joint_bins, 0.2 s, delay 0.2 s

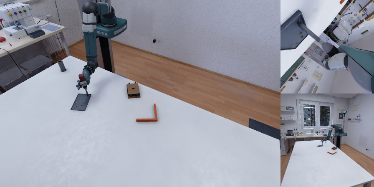R joints 71 65 97 -75 -85, 262 -673 136, -30 -95 -1, 95 -30 9, 0, tips 35 64 103, 20 39 66, 5 39 65. Torso joints 641. Base. Camera 942 -1101 780, -31 63 -71, 89 46 2

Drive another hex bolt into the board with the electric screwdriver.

128 127 129 127 127 0 128 128 128 128 128 128 128 128 128 128 128 128 128
